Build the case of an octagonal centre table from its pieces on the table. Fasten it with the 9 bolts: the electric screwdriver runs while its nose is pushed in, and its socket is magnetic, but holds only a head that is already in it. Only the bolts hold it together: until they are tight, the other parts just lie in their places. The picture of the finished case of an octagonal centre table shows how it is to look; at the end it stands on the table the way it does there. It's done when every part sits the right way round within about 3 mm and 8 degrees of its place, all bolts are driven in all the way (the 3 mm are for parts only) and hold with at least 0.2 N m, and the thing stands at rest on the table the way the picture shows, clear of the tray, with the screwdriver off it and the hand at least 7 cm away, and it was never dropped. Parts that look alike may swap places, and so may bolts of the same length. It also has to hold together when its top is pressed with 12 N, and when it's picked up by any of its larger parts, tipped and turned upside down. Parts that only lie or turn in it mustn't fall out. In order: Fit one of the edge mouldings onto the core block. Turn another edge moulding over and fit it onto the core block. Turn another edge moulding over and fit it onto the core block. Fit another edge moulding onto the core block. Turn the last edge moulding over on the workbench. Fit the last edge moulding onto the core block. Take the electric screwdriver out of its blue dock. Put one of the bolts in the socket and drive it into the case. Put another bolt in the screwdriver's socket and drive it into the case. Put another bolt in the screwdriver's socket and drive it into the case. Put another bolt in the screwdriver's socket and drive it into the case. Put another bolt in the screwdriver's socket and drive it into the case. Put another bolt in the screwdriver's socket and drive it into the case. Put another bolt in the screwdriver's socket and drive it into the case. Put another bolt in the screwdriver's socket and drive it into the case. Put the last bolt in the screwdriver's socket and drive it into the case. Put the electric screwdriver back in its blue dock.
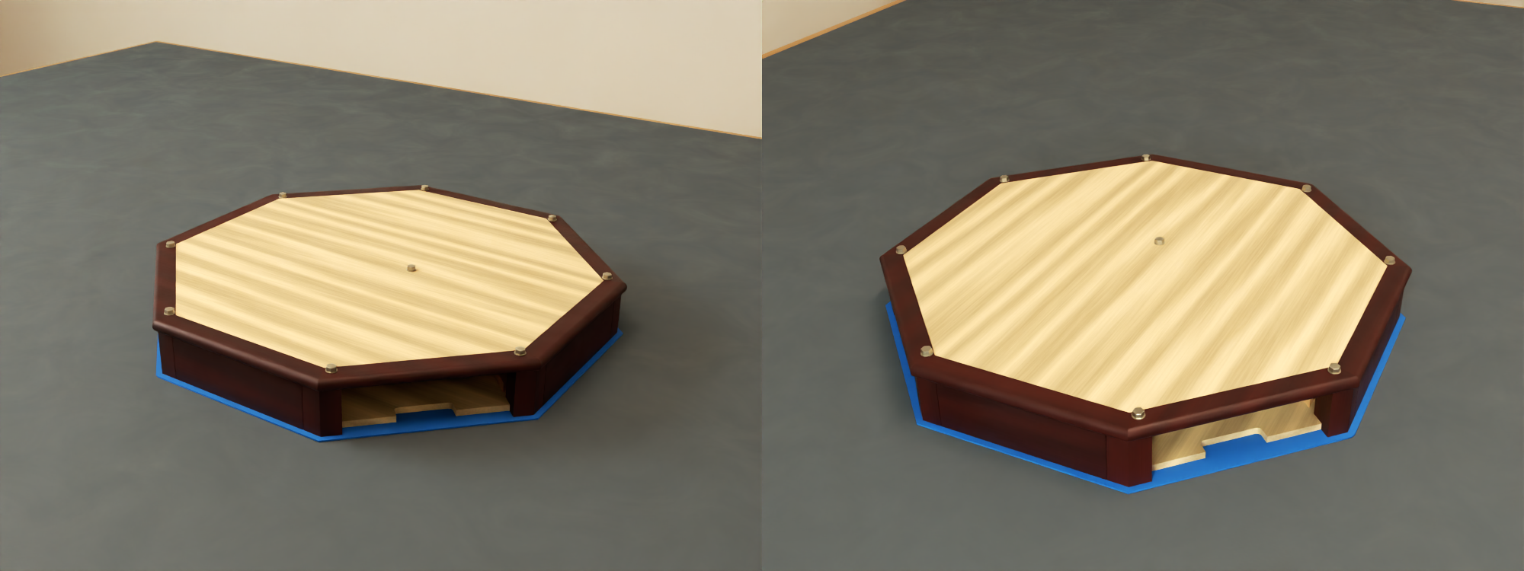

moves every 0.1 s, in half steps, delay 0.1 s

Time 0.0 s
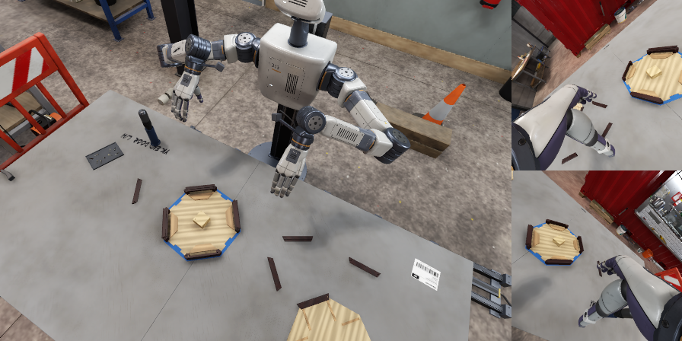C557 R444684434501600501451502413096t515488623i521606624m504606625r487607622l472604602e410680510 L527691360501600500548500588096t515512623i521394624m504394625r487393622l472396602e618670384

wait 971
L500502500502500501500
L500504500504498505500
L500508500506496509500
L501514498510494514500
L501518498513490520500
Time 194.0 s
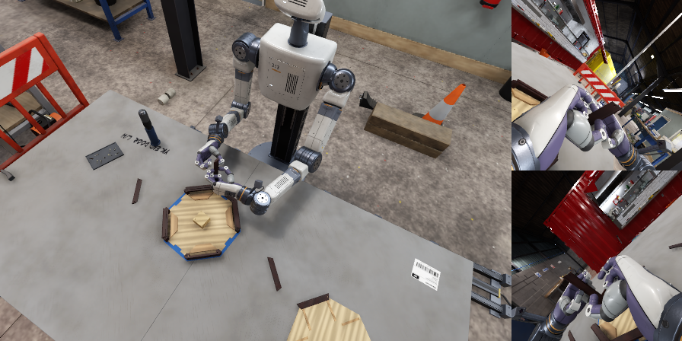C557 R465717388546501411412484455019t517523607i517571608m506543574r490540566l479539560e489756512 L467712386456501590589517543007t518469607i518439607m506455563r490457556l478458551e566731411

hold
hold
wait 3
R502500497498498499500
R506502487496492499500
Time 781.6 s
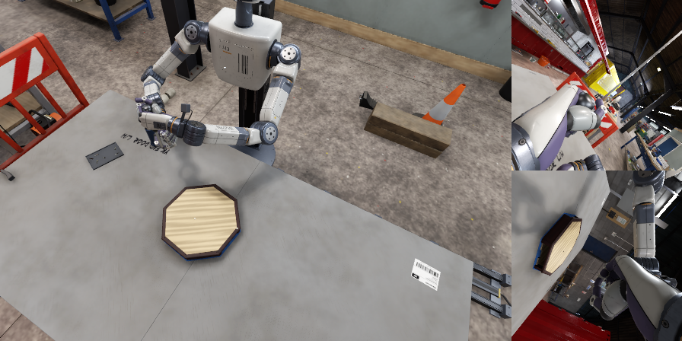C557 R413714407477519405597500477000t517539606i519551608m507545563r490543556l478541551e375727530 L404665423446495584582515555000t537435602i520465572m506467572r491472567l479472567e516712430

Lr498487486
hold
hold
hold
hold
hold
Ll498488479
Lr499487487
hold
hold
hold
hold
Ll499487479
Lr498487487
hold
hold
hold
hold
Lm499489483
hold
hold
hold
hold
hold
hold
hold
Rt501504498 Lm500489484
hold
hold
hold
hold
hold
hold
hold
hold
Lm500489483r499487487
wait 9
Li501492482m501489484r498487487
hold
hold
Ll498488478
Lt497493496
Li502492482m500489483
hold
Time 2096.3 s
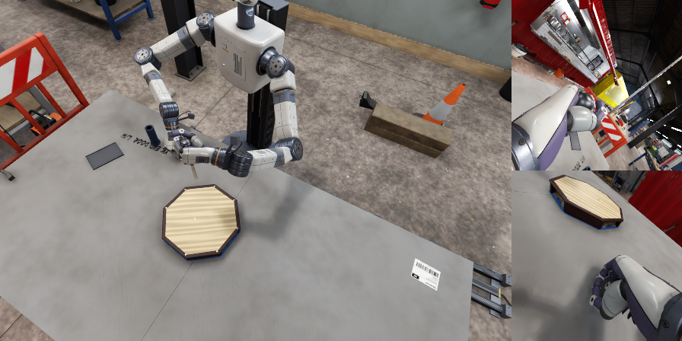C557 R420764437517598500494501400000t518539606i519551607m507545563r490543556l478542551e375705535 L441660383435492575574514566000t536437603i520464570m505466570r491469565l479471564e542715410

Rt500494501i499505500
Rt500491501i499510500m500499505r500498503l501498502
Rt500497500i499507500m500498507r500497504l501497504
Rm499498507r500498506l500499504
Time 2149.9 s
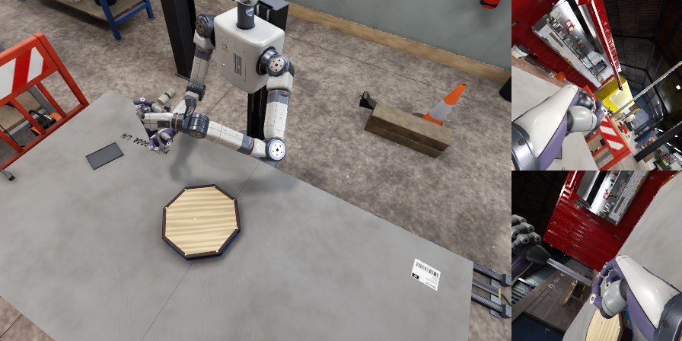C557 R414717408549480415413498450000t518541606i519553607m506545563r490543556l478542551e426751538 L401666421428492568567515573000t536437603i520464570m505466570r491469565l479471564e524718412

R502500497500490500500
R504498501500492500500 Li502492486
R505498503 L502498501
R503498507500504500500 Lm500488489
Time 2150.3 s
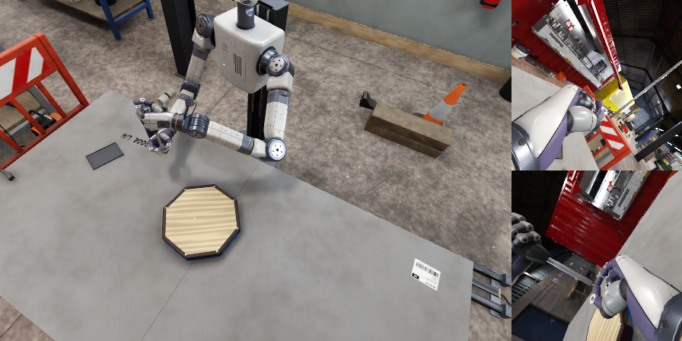C557 R414717407554480418416498445000t518541606i519553607m506545563r490543556l478542551e418749538 L401666421428493569567515573000t536437603i520464570m505465570r491469565l479471564e524717411

R501498506500512500500
R499498504500518500500
R497500501500520500500 Li501492486
R497500498500520500500e568512485
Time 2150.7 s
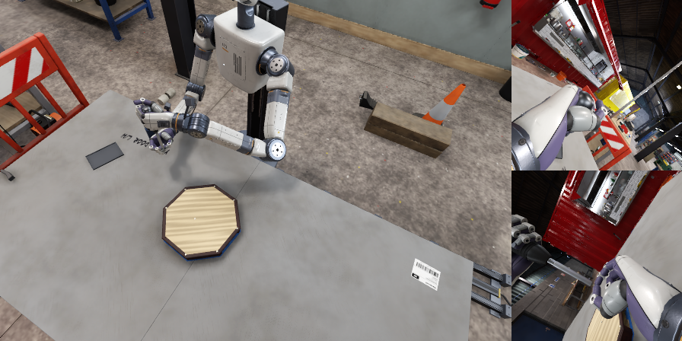C557 R414717408547480414412498452000t518541606i519554607m506545563r490543556l478542551e425751538 L401666421427492568567514573000t536437603i520464570m505466570r491469565l479471564e524717412

R499500497500514500500 Ll499489483
R502500497
R504498498500496500500
R503498499500488500500t501504498
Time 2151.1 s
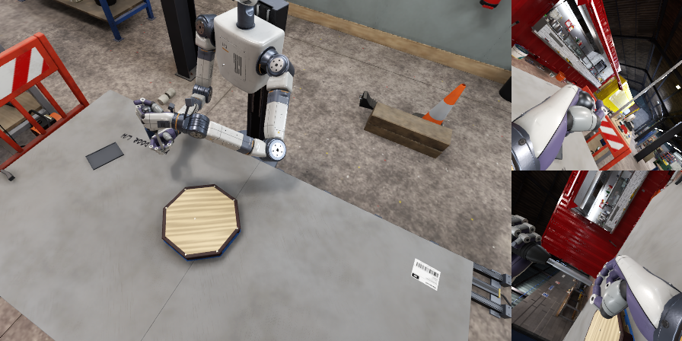C557 R414717407541480411409498459000t518540606i519554607m506545563r490543556l478542551e435753536 L401666421428492569567515573000t536437603i520464570m505466570r491469565l478471564e524718412

R499500502500486500500
R498502503500490500500
R499504502
Li500492486
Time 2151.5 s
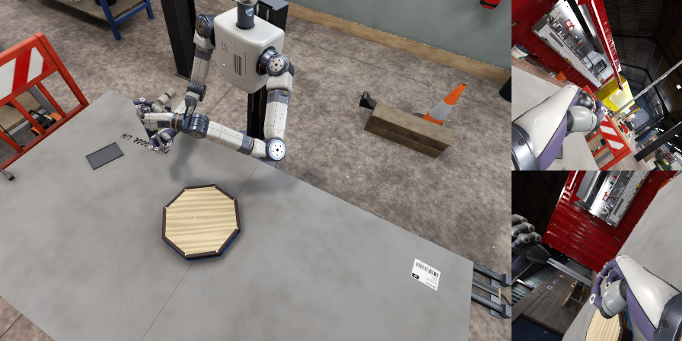C557 R414717408547480414412498452000t518541606i519554607m506545563r490543556l478542551e427752537 L401666421428492569567515573000t536437603i520464570m505466570r491469565l478471564e524717412

hold
Ri501497498
hold
hold
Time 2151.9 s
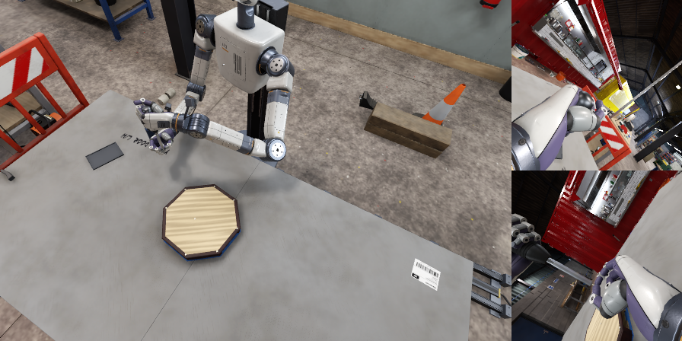C557 R414718408547480414412498452000t518541606i520554607m506545563r490543556l478542551e426751537 L401666421428492568567515573000t536437603i519464570m505466570r491469565l478471564e524718412

hold
hold
Li501492486
hold
Lm500488489
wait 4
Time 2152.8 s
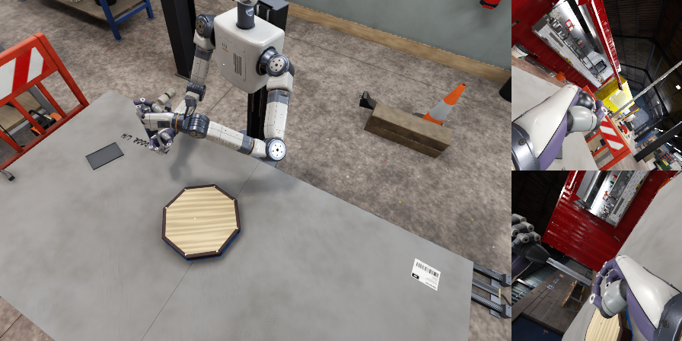C557 R414718408547480414412498452000t518541606i520554607m506545563r490543556l478542551e426751538 L401666421428492568567515573000t536437603i520464570m505466570r491469565l478471564e524718412

hold
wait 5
Rt500504497 Ll500488483
hold
hold
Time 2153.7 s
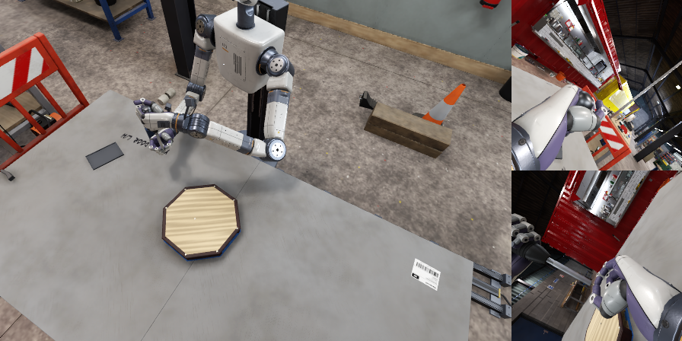C557 R414718408547480414412498452000t519541606i520554607m506545563r490543556l478542551e426751538 L401666421428492568567515573000t536437603i520464570m505466570r491469565l479471564e524718412

Rt500504498
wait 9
Ll499489483
hold
hold
Li502492486
hold
Lr498489490
hold
R500502500t500503498i500497499
Rt500501499i500499499
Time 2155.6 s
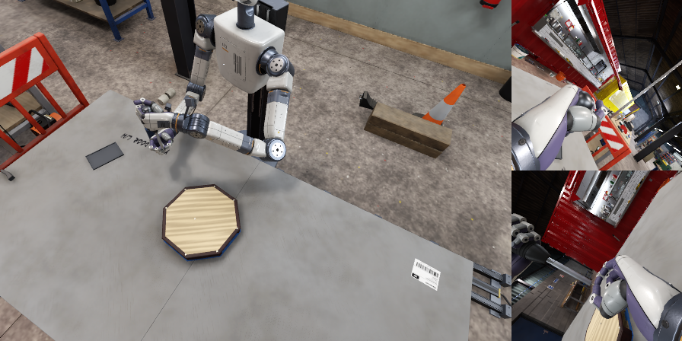C557 R414718408547480414412498452000t518541606i520554607m506545563r490543556l478542551e426751538 L401666421428492568567515573000t536437603i520464570m505466570r491469565l478471564e524718412

Rt500499500i500501500 Li501492487
Rt500497500i500503500
Rt500495501i500505500
Rt499493500i499506500m500499505r500499502l500500502 Lr499489489
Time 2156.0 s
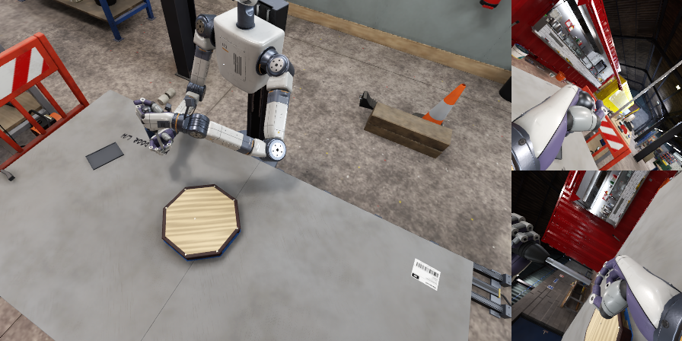C557 R414718408547480414412498452000t518540606i520555607m506545563r490543556l478542551e426751538 L401666421428492569567515573000t536437603i520464570m505466570r491469565l478471564e524718412

Rt499494500m500498507r500498506l500499504
Ri499503501m500498508r500499504l501497504
R501498503m500500506r501497504l501498505
R494502513m500501504r500498504l500500503
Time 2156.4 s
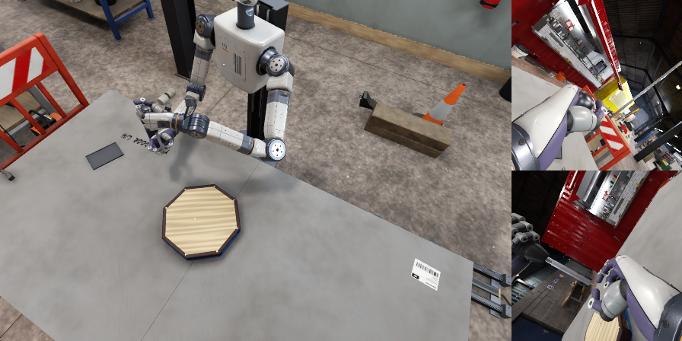C557 R414718408547480414412498452004t518533606i519561607m506543570r490541560l478540555e426751538 L401666421428492568567515573000t536437603i520464570m505466570r491469565l478471564e524718412

R485506526t500500501l500500503
R478504541r500500502 Li500492486
R474496550m500500501r500501502 L500500500498498499500
R473480556l501500501 L500502486498496499500
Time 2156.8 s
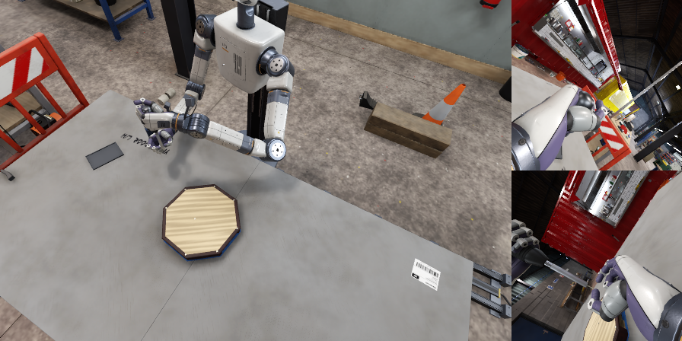C557 R411719412547480414412498452005t518532606i518562608m506544573r490539564l478539559e424752542 L401666421428492568567515573000t536437603i520464570m505466570r491469565l478471564e524718412

R473462559 L501508465498492499500e511494495
R472448558 L503514437500486500500
R473444552 L505522420498482499500r499489489
R477450542 L505524405498480499500l500488483
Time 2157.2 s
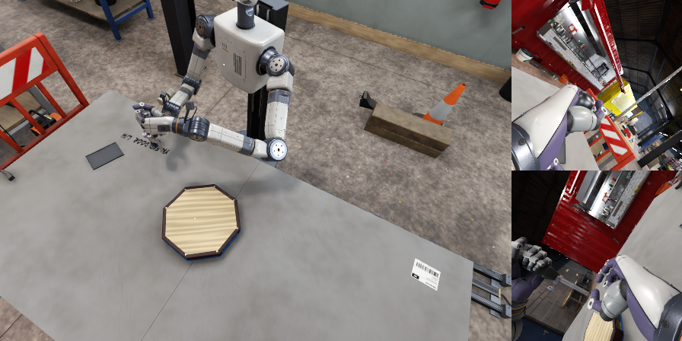C557 R406713423547480414412498452005t518532607i518562608m506544574r490540566l479539559e417751552 L401667415424492565563515576000t536437603i519464570m505466570r491469565l478471564e525717411

R482464531 L505524401498478499500
R488480518 L506526396500478500500i501492486
L505526398501478498500
L505526398501478498500
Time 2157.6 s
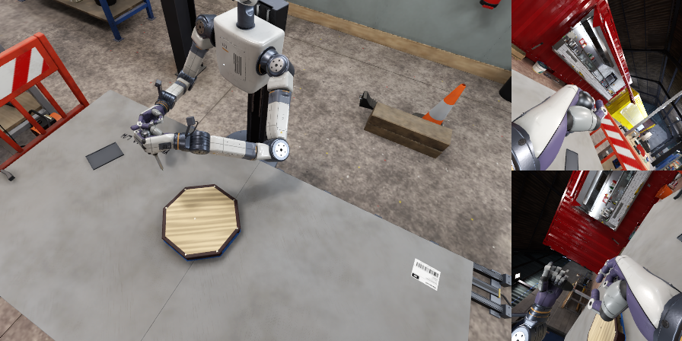C557 R402705430547480414412498452005t518532607i518562608m506544574r490540566l479539559e410748557 L401672395416492553552515584000t536437603i520464570m505466570r491469565l479471564e527717411

L504524402498476499500
L504524402498476499500
L504524402498478499500
L505526398500478500500
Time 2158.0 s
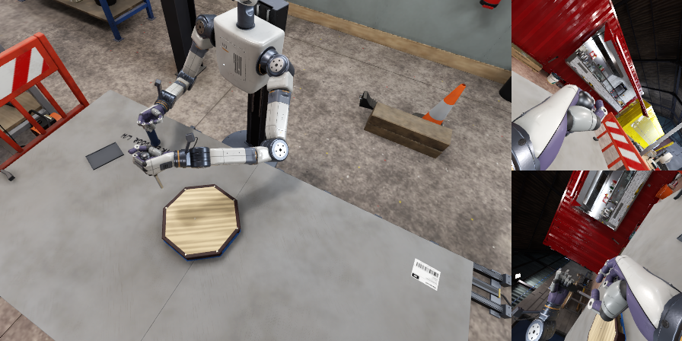C557 R402705430547480414412498452005t518532607i518562608m506544574r490540566l479539559e410748557 L402678374409492540538515591000t536437603i520464570m505466570r491469565l479471564e526717411

L505528398501476498500
L504530402501476498500
L505532405498476499500
L503544408498476499500
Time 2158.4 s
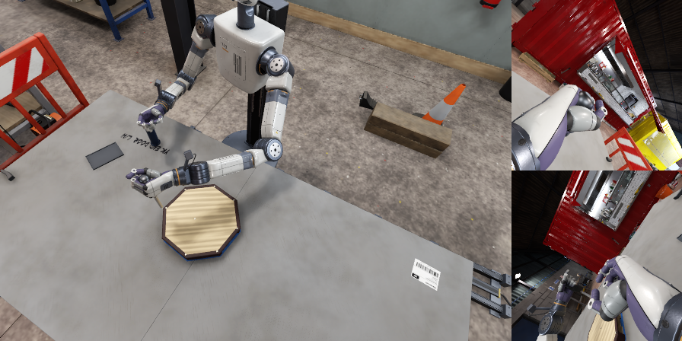C557 R402705430547480414412498452005t518532607i518562608m506544574r490540566l479539559e410748557 L403683354404492525524514596000t536437603i520464570m506466570r491469565l479471564e519717412

L502554413498476499500l499489483
L502560425501478498500
L501556441501482498500
L500546464
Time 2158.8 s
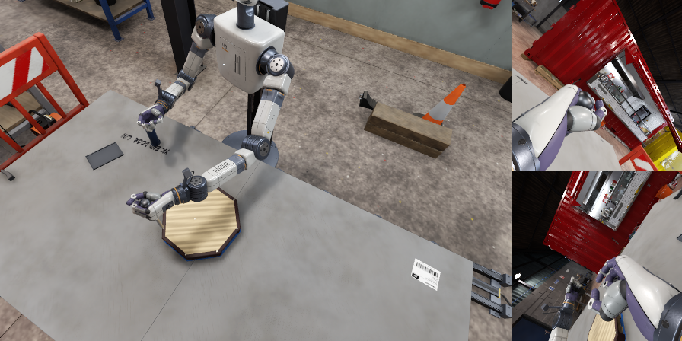C557 R402705430547480414412498452005t518532607i518562608m506544574r490540566l479539560e410748557 L403693336401492511509515598000t536437603i520464570m506466570r491469565l478471564e506719417

L500536486499494497500
L499522497
hold
hold
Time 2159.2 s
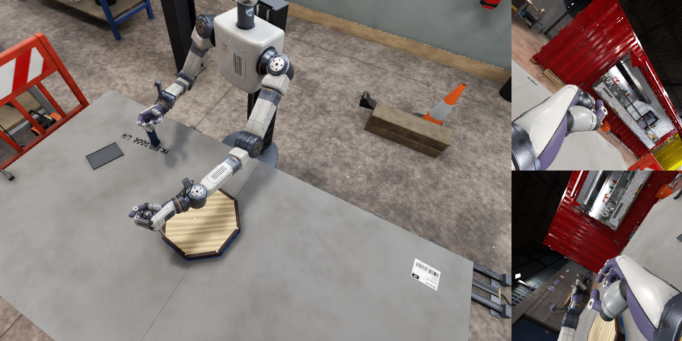C557 R402705430547480414412498452005t518532607i518562608m506544574r490540566l479539559e410748557 L404701331400492506505515599000t536437603i520464570m506466570r491469565l478471564e500719419

hold
hold
hold
hold
hold
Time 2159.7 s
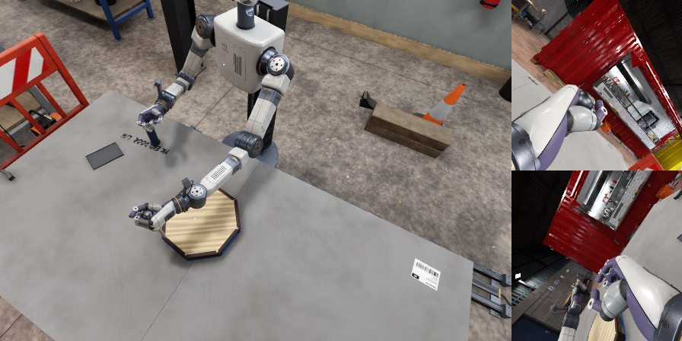C557 R402705430547480414412498452005t518532607i518562608m506544574r490540566l479539559e410748557 L403701331400492505504515599000t536437603i520464570m506466570r491469565l478471564e500719419

hold
hold
hold
Lr499489490
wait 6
Ll500488483
Li502492487
hold
hold
hold
hold
Li501492486
hold
hold
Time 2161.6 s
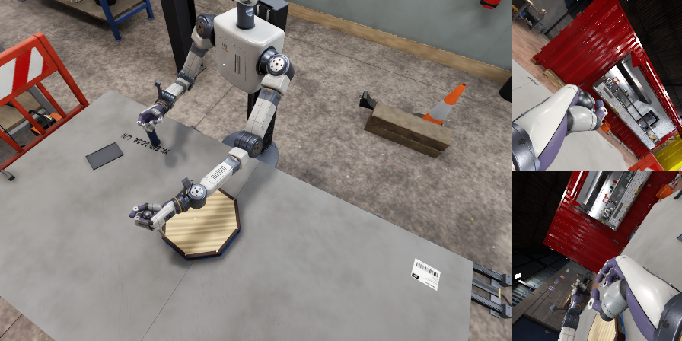C557 R402705430547480414412498452005t518532607i518562608m506544574r490540566l479539559e410748557 L403701331400492505504515599000t536437603i520464570m506466570r491469565l479471564e500719419

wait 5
Li500492486l499489483
hold
hold
hold
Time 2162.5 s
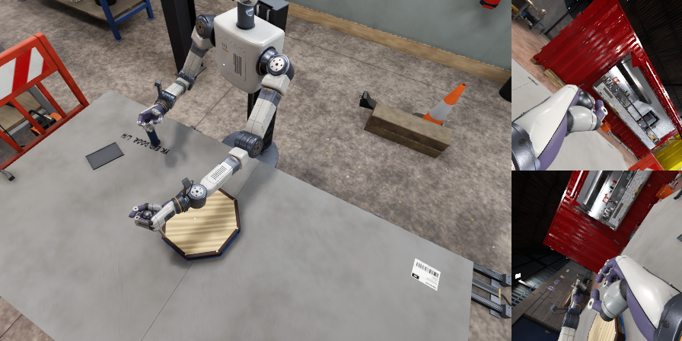C557 R402705430547480414412498452005t518532607i518562608m506544574r490540566l479539559e410748557 L403701331400492505504515599000t536437603i520464570m506466570r491469565l478471564e500719419

hold
hold
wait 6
Li501492486r498489489
hold
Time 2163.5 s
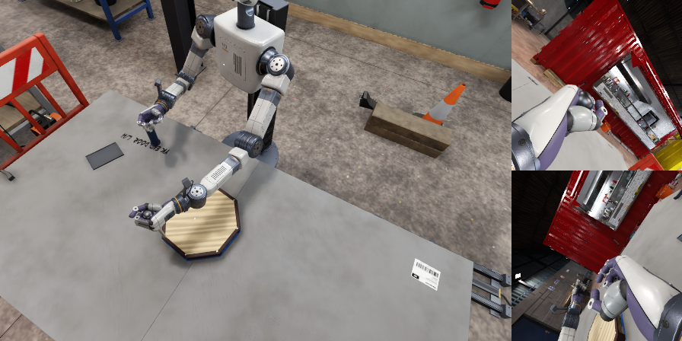C557 R402705430547480414412498452005t518532607i518562608m506544574r490540566l479539559e410748557 L404701331400492505504515599000t536437603i520464570m506466570r491469565l478471564e500719419

hold
hold
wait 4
Lr499489490
hold
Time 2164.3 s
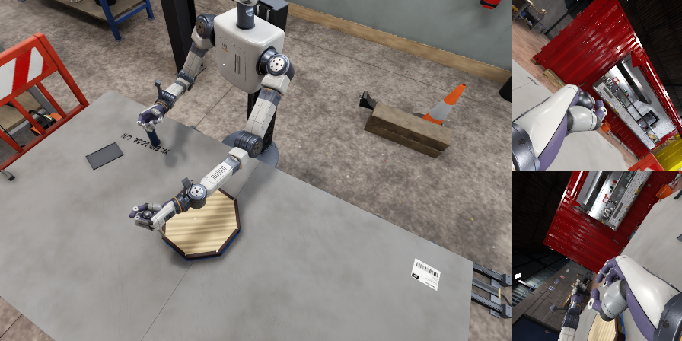C557 R402705430547480414412498452005t518532607i518562608m506544574r490540566l479539559e410748557 L403701331400492505504515599000t536437603i520464570m506466570r491469565l478471564e500719419

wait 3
L499500502
L497502501
L497504501
L497504501
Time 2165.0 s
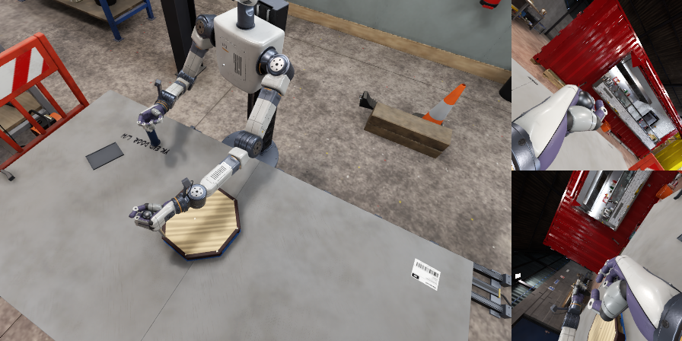C557 R402705430547480414412498452005t518532607i518562608m506544574r490540566l479539559e410748557 L403702331400492505504515599000t536437603i520464570m505466570r491469565l478471564e500719420

L499504502l500488483
L499504502
L500504500
hold
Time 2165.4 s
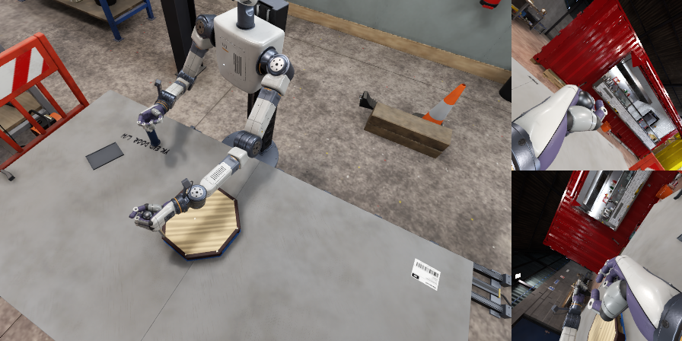C557 R402705430547480414412498452005t518532607i518562608m506544574r490540566l479539559e410748557 L403703331400492505504515599000t536437603i520464570m506466570r491469565l479471564e499719420

hold
Lr499489489
hold
hold
hold
hold
Li502492487
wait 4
Li501492487
L500502500l499489483
L499504502
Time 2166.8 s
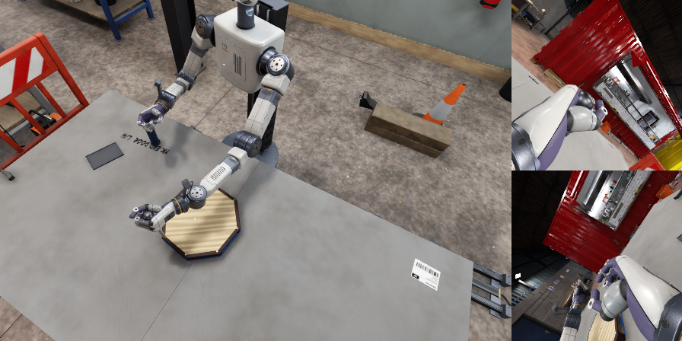C557 R402705430547480414412498452005t518532607i518562608m506544574r490540566l479539559e410748557 L403703331400492505504515599000t536437603i520464570m506466570r491469565l479471564e499719420

L499504502
L499504502r499489490
L500504500
hold
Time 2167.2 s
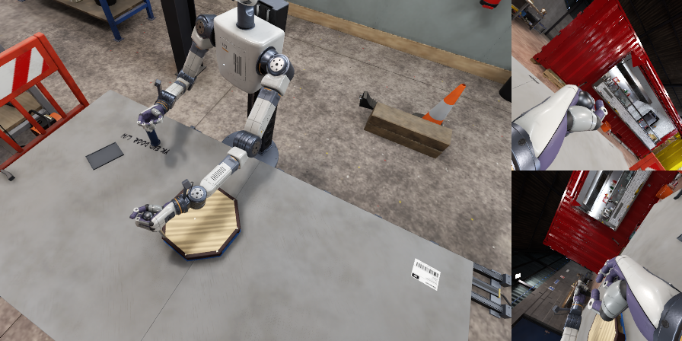C557 R402705430547480414412498452005t518532607i518562608m506544574r490540566l479539559e410748557 L403704331400492505504515599000t536437603i520464570m506466570r491469565l478471564e499720421

L500502500
Li500492486
hold
hold
hold
hold
hold
hold
Lm499488490
hold
hold
Li501492486
hold
hold
hold
Lm500488489
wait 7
Lm500488490
hold
hold
hold
Ll500488483
hold
hold
Lr498489489
hold
Lm500488489
L499502502
L499506502
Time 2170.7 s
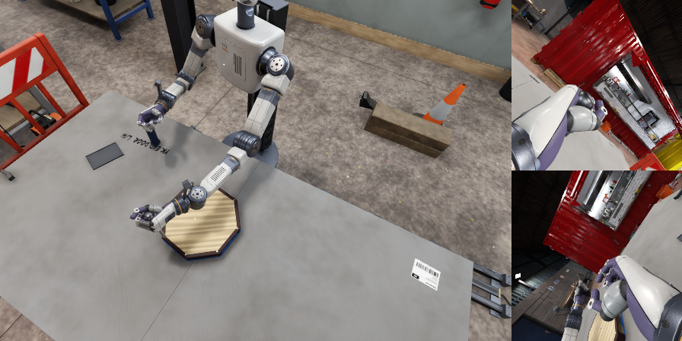C557 R402705430547480414412498452005t518532607i518562608m506544574r490540566l479539559e410748557 L403705331400492505504515599000t536437603i520464570m505466570r491469565l479471564e498720421

L499510502
L500512500
L501514498
Lr499489489
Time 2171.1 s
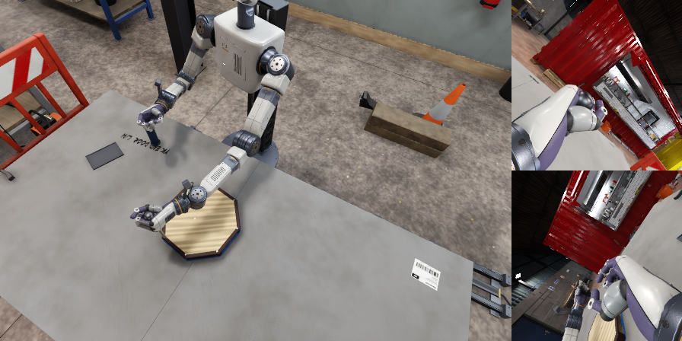C557 R402705430547480414412498452005t518532607i518562608m506544574r490540566l479539559e410748557 L403705331400493506504516599000t536437603i520464570m506466570r491470565l479471564e498720421

hold
hold
L501512498
hold
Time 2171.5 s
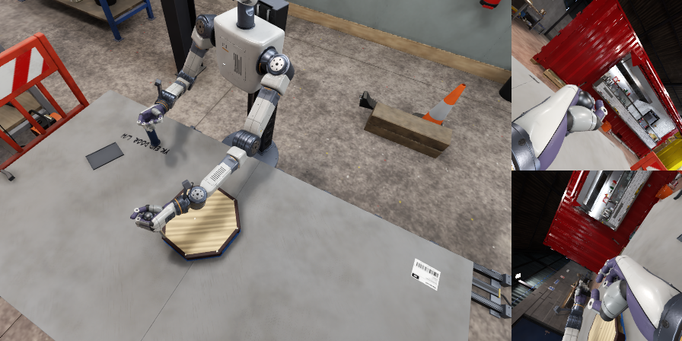C557 R402705430547480414412498452005t518532607i518562608m506544574r490540566l479539559e410748557 L403706331400493506504515599000t536437603i520464570m506466570r491469565l479471564e498720421

Li501492487
L501512498
hold
L501512498l499489483
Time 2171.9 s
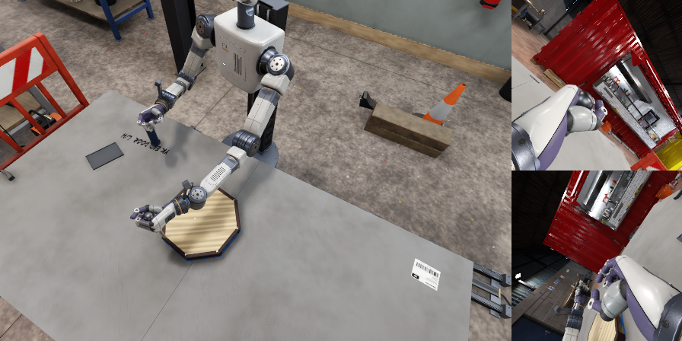C557 R402705430547480414412498452005t518532607i518562608m506544574r490540566l479539559e410748557 L403706331400493506504515599000t536437603i520464570m506466570r491469565l479471564e498719421

hold
L501512498r499489490
L501512498502500501500
hold
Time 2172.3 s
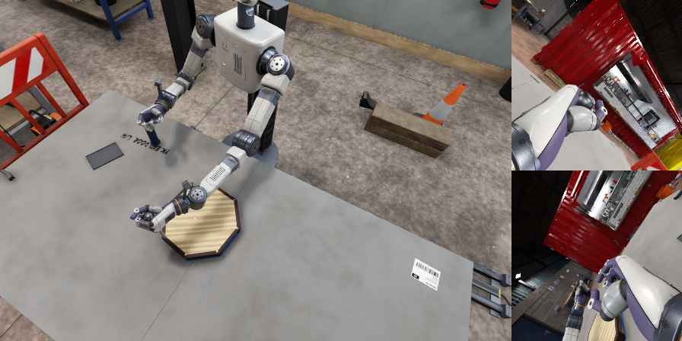C557 R402705430547480414412498452005t518532607i518562608m506544574r490540566l479539559e410748557 L403706331400493505504515599000t536437603i520464570m506466570r491469565l479471564e497719421

L503512499
hold
L500514500i501492486
L500514500
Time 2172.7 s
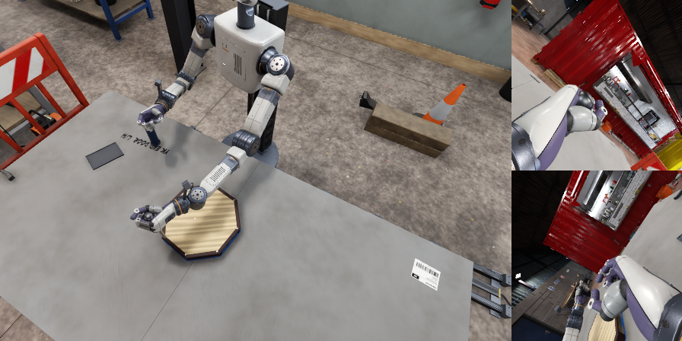C557 R402705430547480414412498452005t518532607i518562608m506544574r490540566l479539559e410748557 L403706331400493505504515599000t536437603i520464570m506466570r491469565l479471564e497719421

hold
L503512499
hold
hold
